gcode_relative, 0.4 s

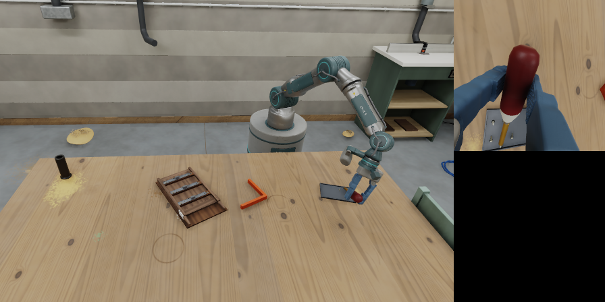R 715 91 848, 24 -40 -89, -45 -85 26, 32. Base. Camera 1516 -536 1654, -82 12 -56, 13 99 3

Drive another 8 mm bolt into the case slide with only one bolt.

G91 G1 X-11.6 Y-18.1 Z-3.1 A0.0 B0.3 C-7.5 S23.4
